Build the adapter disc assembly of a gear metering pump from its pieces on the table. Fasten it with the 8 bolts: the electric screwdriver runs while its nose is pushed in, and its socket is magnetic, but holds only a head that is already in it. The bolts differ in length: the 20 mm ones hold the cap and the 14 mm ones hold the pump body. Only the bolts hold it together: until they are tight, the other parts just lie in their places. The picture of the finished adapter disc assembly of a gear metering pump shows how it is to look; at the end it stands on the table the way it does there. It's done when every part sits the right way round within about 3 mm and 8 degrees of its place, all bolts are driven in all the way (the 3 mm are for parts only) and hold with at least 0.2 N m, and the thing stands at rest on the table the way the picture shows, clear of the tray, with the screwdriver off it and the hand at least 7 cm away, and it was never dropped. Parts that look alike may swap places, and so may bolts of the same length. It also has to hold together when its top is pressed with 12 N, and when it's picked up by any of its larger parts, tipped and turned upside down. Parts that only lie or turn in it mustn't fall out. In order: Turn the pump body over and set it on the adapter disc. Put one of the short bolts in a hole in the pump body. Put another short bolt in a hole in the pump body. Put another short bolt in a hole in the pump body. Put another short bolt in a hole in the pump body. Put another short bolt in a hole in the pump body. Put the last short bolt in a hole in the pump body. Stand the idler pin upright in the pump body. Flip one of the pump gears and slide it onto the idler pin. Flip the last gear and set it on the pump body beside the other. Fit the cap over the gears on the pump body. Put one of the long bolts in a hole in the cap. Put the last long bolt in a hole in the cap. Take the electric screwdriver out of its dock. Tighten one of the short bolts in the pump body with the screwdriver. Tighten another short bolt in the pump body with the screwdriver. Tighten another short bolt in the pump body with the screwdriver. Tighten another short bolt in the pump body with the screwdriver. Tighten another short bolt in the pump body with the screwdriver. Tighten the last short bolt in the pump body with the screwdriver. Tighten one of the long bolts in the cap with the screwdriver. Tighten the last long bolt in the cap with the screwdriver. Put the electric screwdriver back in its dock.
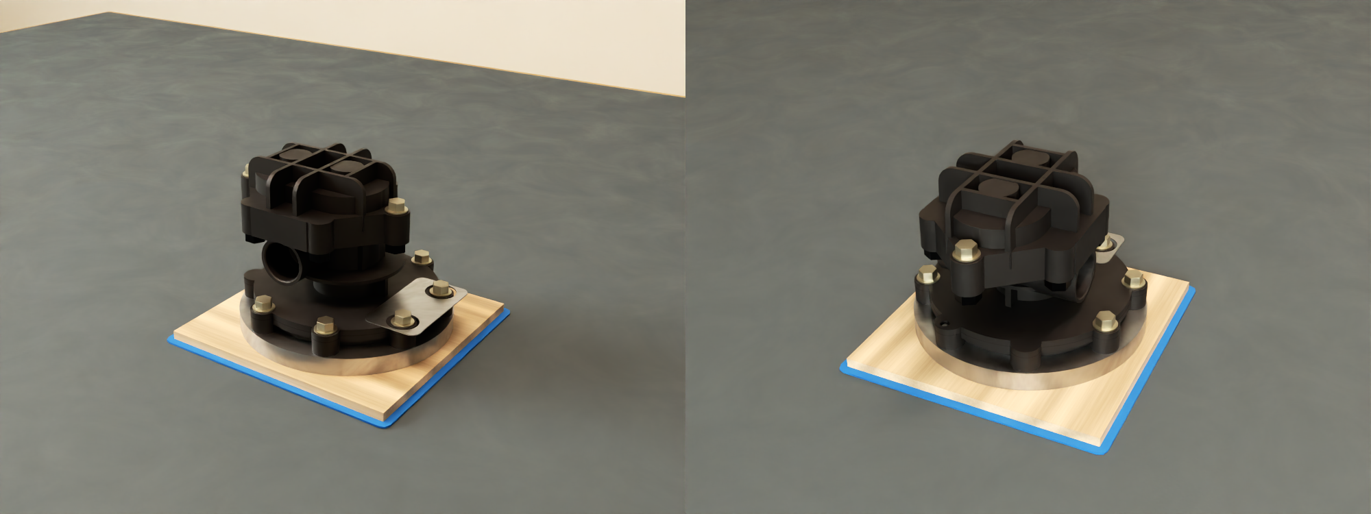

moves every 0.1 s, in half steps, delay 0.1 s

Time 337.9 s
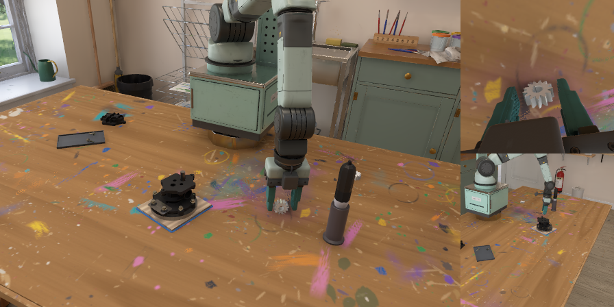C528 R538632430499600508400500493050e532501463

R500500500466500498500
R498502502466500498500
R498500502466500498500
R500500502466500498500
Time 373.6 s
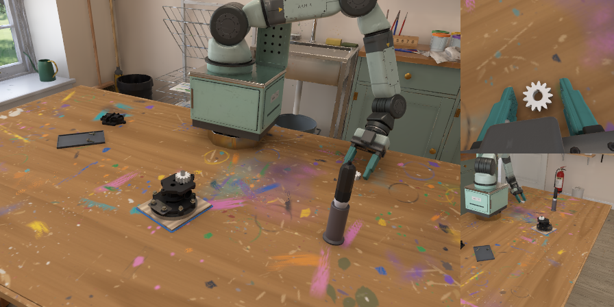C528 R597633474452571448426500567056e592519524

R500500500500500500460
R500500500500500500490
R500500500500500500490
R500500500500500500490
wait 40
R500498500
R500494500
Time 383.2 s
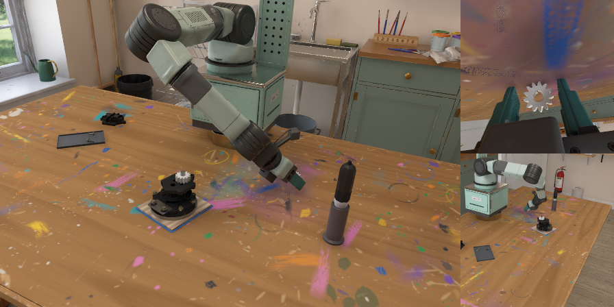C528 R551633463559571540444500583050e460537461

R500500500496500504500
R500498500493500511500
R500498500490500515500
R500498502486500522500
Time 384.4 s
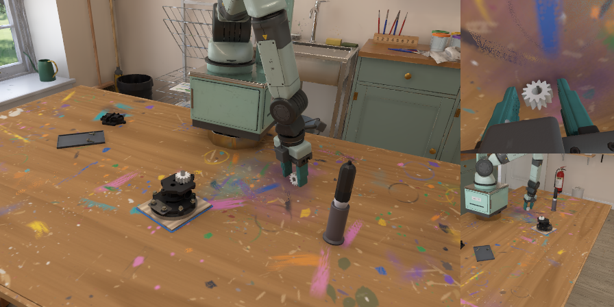C528 R552632463520597513444500583050e512498460

R502500502479500530500
R502498502479500530500
R500500502481500530500
R500500500481500530500
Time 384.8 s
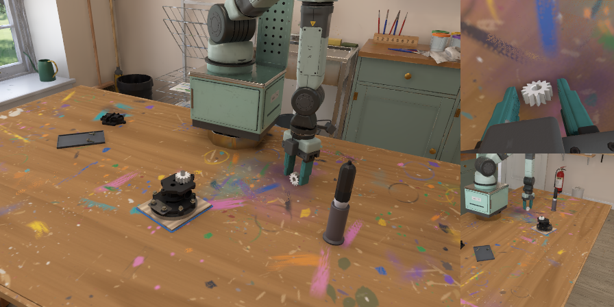C528 R552631463496600497444500583050e546492475

R502500502479500530500
R502500502479500528500
R502502502481500530500
R500502502481500530500
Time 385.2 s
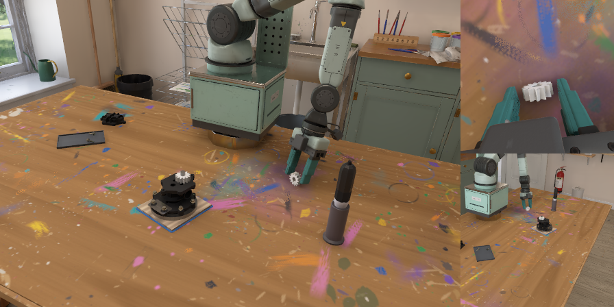C528 R553631463474595482444501583050e570496495

R500502502479498530500
R502504502479498530500
R502504502481500528500e548554569
R500502502483500526500
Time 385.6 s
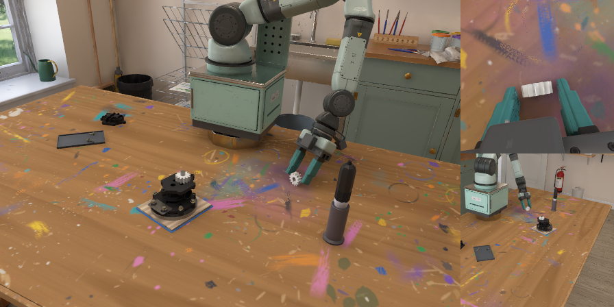C528 R553632464454583469444500583050e586507513

R500500502484500522500e525542542
R500500500488500517500
R500502500493500511500e507518509
R500500500496500504500
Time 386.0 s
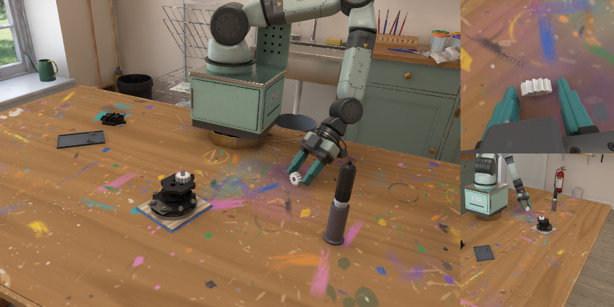C528 R553632464443572461444500583050e591516523

R500500500
hold
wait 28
R500502500
R500502500502500502460
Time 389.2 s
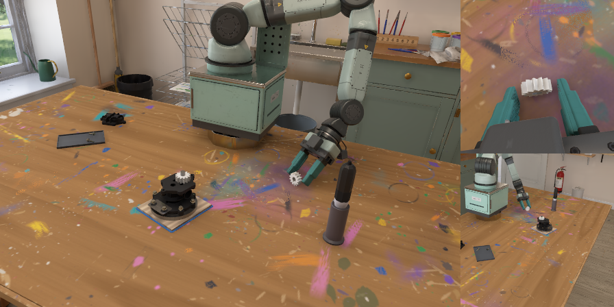C528 R553632464442571460444501583050e592517523

R500502500502500502460
R500500500500500500460
R502500500500500500460
R502500500500500500490
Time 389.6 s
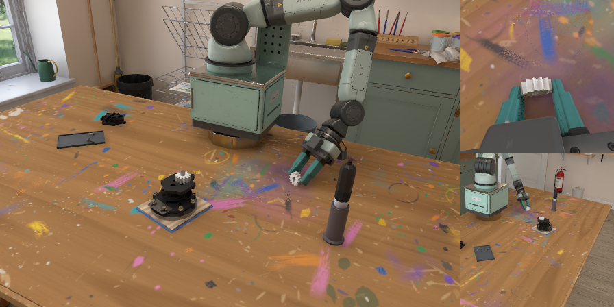C528 R553632464441571461444500583036e591517522

R500500500500500500490
R500500500500500500490
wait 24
R500498500
R500492500
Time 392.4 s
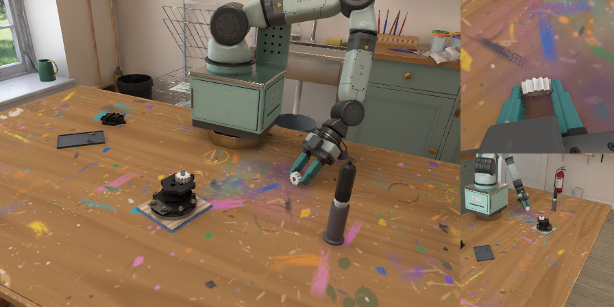C528 R553632464441571461444500583036e591517522

R498482500502500498500
R494472499504500498500
R483466492510498497500
R474464487516496496500
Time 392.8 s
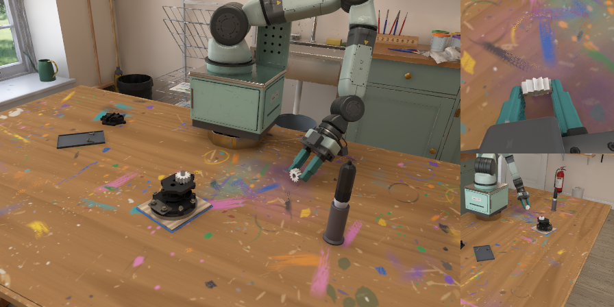C528 R553630464442572461444499583036e590513522

R464466484521496492500
R456468481527494489500
R449472479529492489500
R443474478531492487500
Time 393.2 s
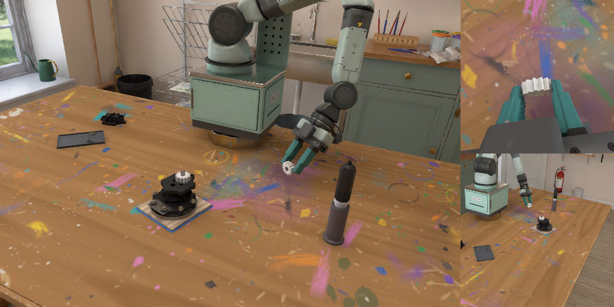C528 R545621460448580471440490580036e580499509

R443476480532492484500
R444474482532492484500
R444472484531490485500
R442472484531490485500
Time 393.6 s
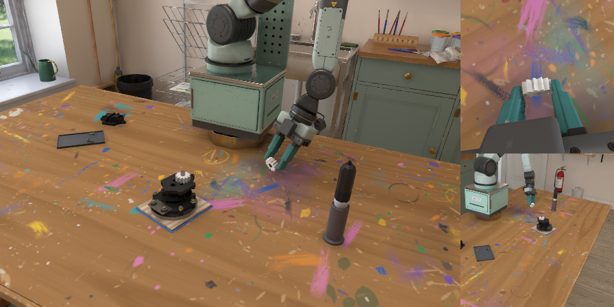C528 R533615456459590489434478571036e557485489

R440468482532490482500
R441468480530490483500
R443466478528490483500
R443464476528490481500
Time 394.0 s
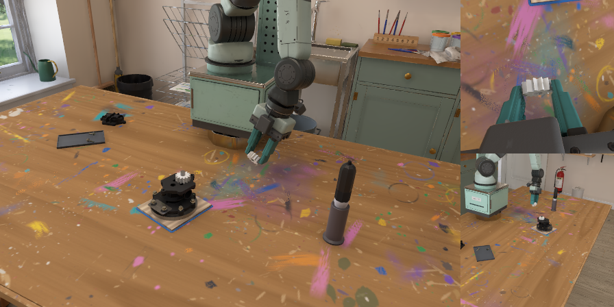C528 R520609452470595508425472560036e527478478

R443466474528490481500
R443472472528490479500
R441480472528490479500
R441488472528490479500
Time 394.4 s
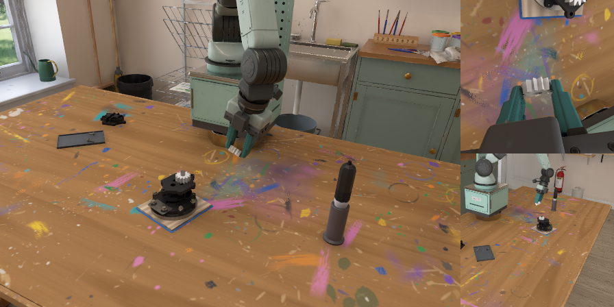C528 R508601446484595526417473548036e504478474

R441502474528490479500e422550470
R439514477526490477500
R437518477524490477500
R435518477526490477500
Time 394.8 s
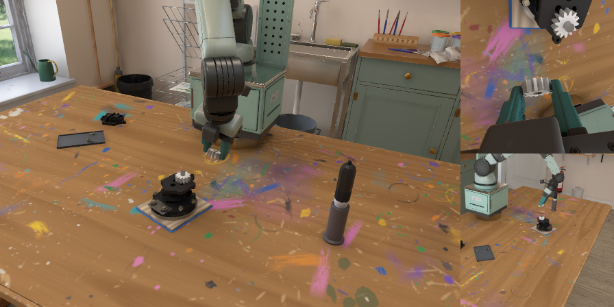C528 R495601440497589545409479536036e487488468

R435520477525492475500
R437520479523492475500
R442520482520492480500
R446522486516494482500
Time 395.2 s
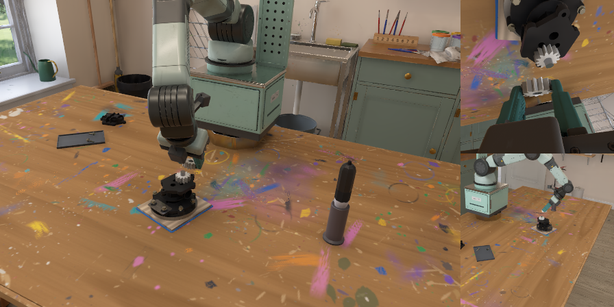C528 R481605435509579561404491527036e474506462

R461520490513496487500
R473516495509496491500
R486512498506498495500
R496508498
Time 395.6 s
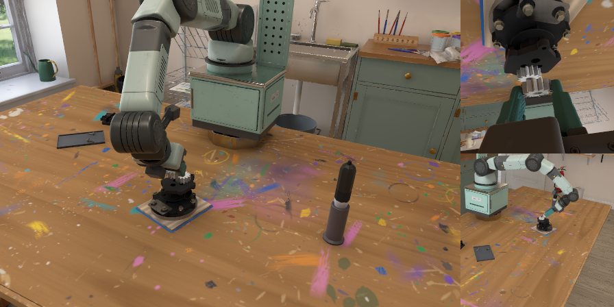C528 R472609433515571569403499522036e470520459

R500504498
hold
hold
hold
hold
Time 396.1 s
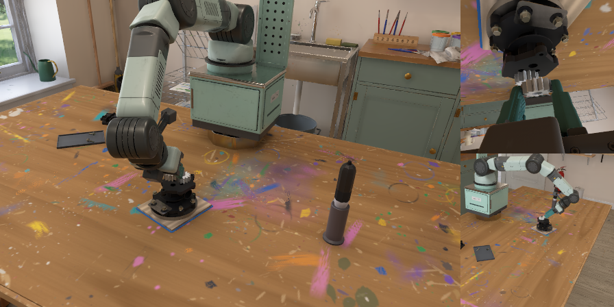C528 R471610432516570570403500523036e469522458

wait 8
R500504502
R500510504498502498500
R500512504
R500510502
R500512500500502500500
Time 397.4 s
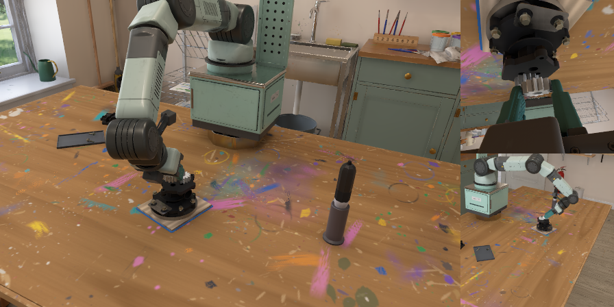C528 R471611433517571569403501523036e469522459

R500512500
R500510500
R500510500
R500510500
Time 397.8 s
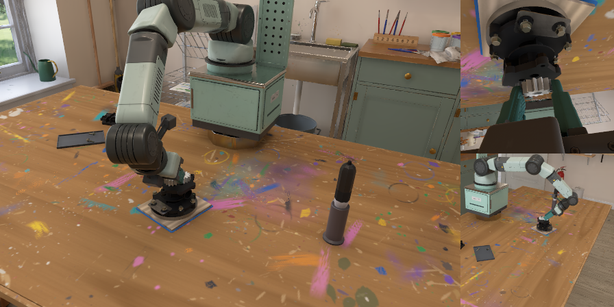C528 R471614433518571569403501524036e469524458

R500508500
R500506500
R502504502
hold
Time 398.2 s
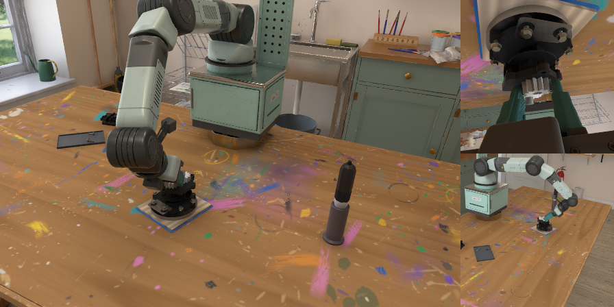C528 R471616433518571569403501524036e469526458

R502500502
hold
R500502502
hold
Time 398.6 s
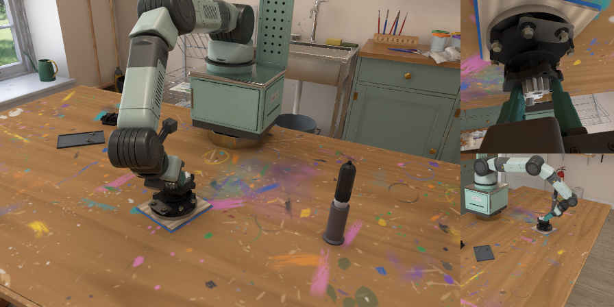C528 R472616433518571569403501524036e469525458

hold
hold
hold
hold
hold
R500502500
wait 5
R500502500500500500514
R500502500500500500513
hold
hold
hold
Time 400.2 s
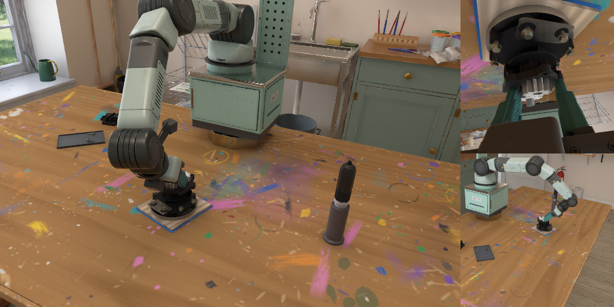C528 R472616433518570569403500524049e469526458

hold
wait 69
R500496500
R500490502
R497480506498500500500
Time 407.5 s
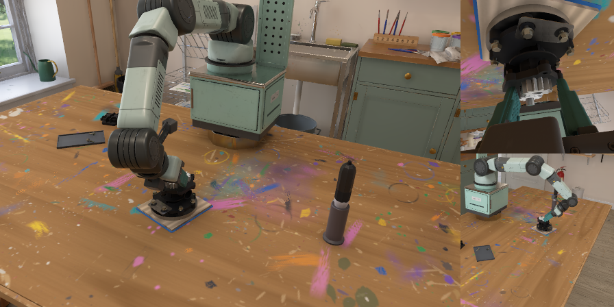C528 R472616434518571569403500524049e469525458

R493470513496502502540
R489462525493506507540
R482458540489508511540
R476456555485510514534
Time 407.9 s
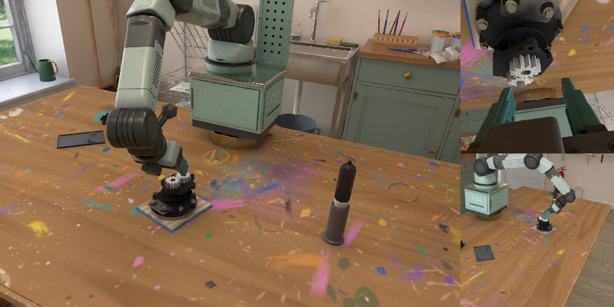C528 R470609438517574565404498527067e467516461

R471460566482514516500
R468464576478518517500
R469466580478518517500e491398581
R469466582478520519500
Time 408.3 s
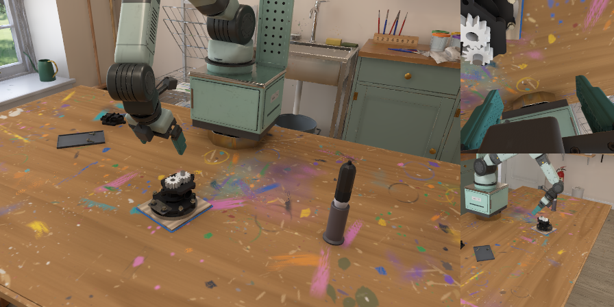C528 R463600453514585551408491539094e464492474

R469472580480520516500
R461482581482522516500
R456494577483524514500
R450502578487528513500
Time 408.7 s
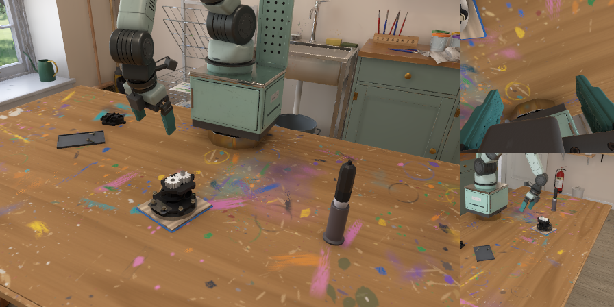C528 R455596471509593536417487555094e465475492

R444508577491530513500
R440514577493530513500
R440516579493532513500
R442516581493532511500
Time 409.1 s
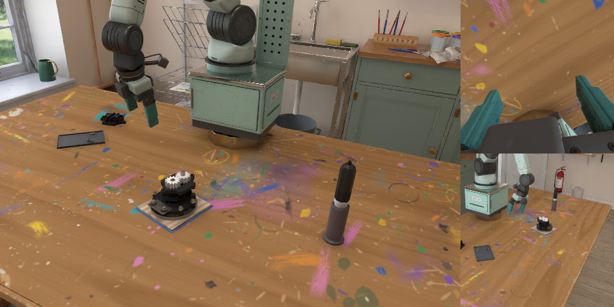C528 R443598488507596527433485573094e462469502

R445514583493532511500
R446512580493530511500
R447514584493532509500
R451514586493532509500
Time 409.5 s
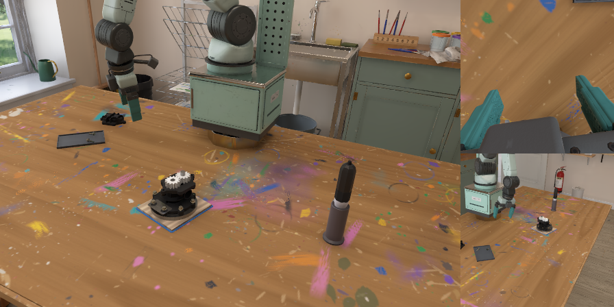C528 R430601506505598520454485588094e457469510

R453516586493532509500
R453518584493530507500
R452520580493530507500
R450522580493530507500
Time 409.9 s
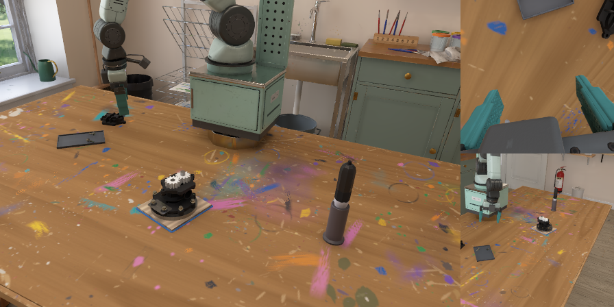C528 R420605524504599513477488597094e449471522

R449526582495528507500
R448526578494526505500e462528575
R448528580492526505500
R452528580492526505500
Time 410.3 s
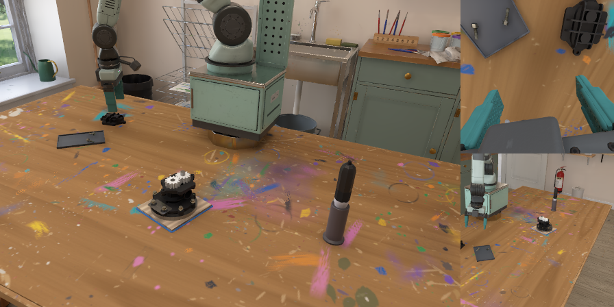C528 R408611542502600507500493600094e440476537

R456528577494524503500
R462530573494522503500
R469530564494520503500
R475526551496516502500
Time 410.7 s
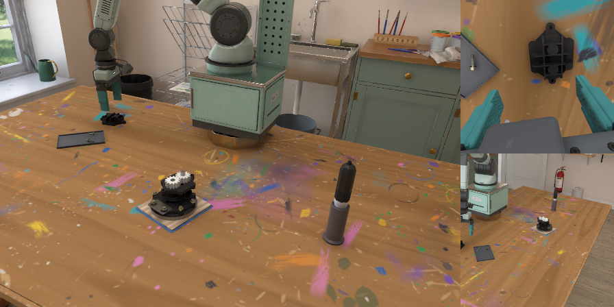C528 R399617558501600502517498598094e434484553

R484520536498510502500
R492516519
R497510506500502500500
R498504502
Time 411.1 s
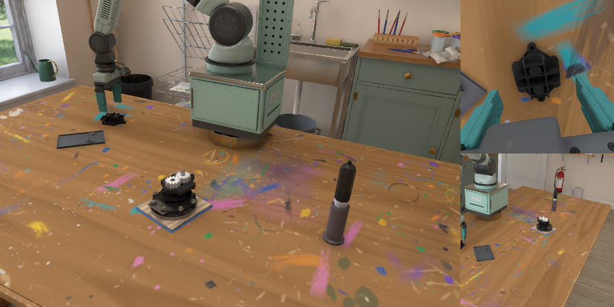C528 R396621565500600500524500597094e432489561

hold
R500500500
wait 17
R502506500
R502512498
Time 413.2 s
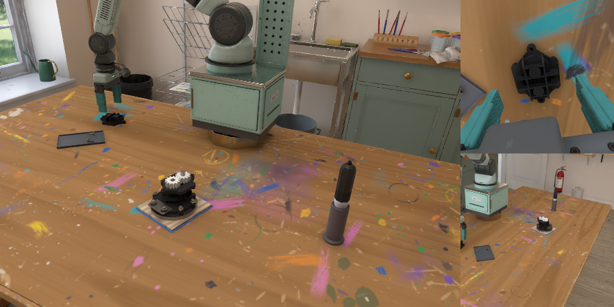C528 R396622565500600500524500597094e431489561

R502522498
R502532500500502500500
R504540500
R504544500
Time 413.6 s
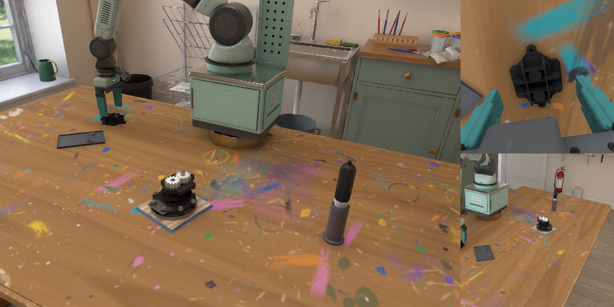C528 R396626565500600500525500597094e429493561

R502536500
R500526498
R498516498498502502500
R500508500
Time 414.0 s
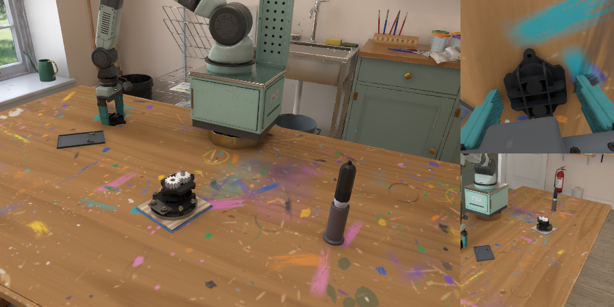C528 R397634565500600500525500597094e425499561

R502504500500500500500
hold
R500500500500500500460
R500498500500500500460
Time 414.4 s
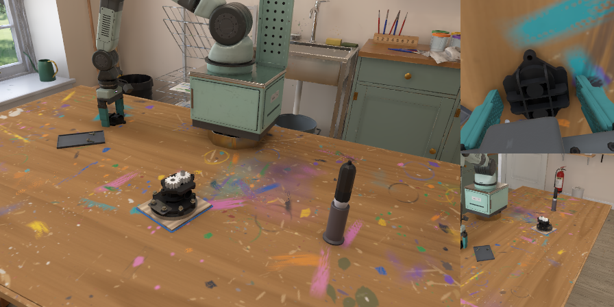C528 R397636565500600500526500597094e425500561

R500498500500500500460
R500500500500500500460
R500500500500500500490
R500500500500500500490
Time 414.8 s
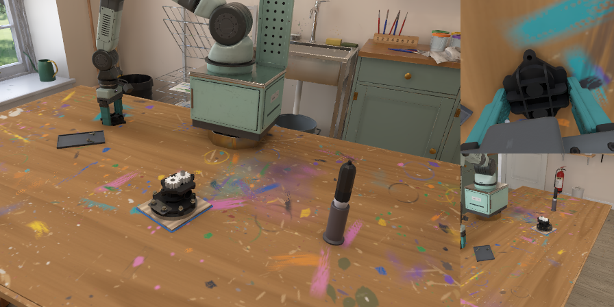C528 R397635565500600500526500597073e425500561

R500500500500500500490
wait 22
R500496502
R500488498
R501478492500498500500
R506472481500496500500
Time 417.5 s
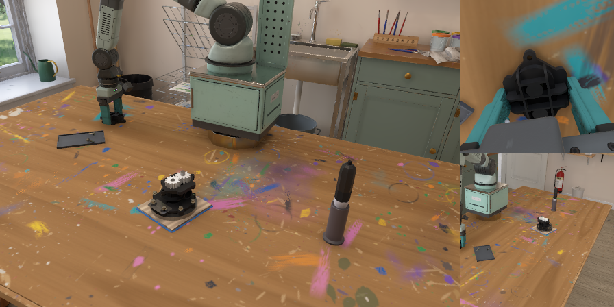C528 R397634564500600500525500597073e425499561

R512466466500492500500
R519464450500490500500
R525468433500486500500
R533472420500482498500
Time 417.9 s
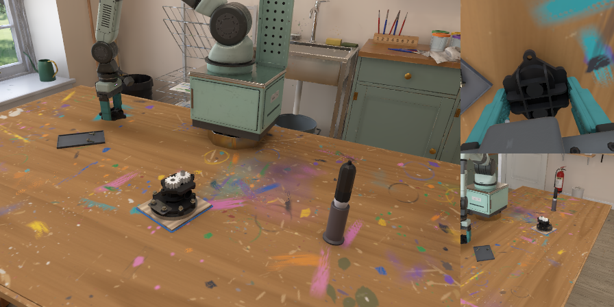C528 R399627558499600500520500598073e428492556

R543476419500480498500
R549478416500480500500
R553478414500480500500
R553478416500480500500
